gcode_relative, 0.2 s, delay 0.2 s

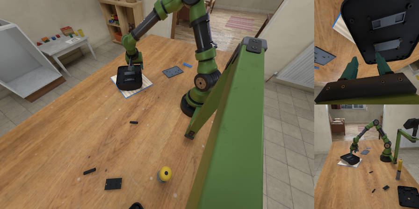R 442 -46 104, 18 -37 -91, 84 55 -5, 52. Camera 16 436 537, 29 -51 -81, -87 -49 0

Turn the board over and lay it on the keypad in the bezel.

G91 G1 X-26.5 Y-37.0 Z-1.7 A-3.8 B-1.5 C-4.4 S72.3
